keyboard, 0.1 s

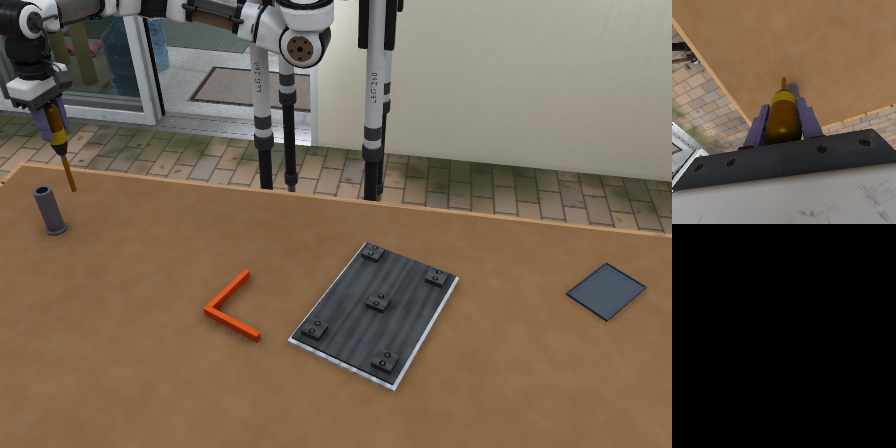R -560 636 1047, -1 100 0, -35 0 -94, 35. Base. Camera 1671, 1 64 77, 100 -1 0

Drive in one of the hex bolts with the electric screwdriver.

> d24 f2 s3 x34
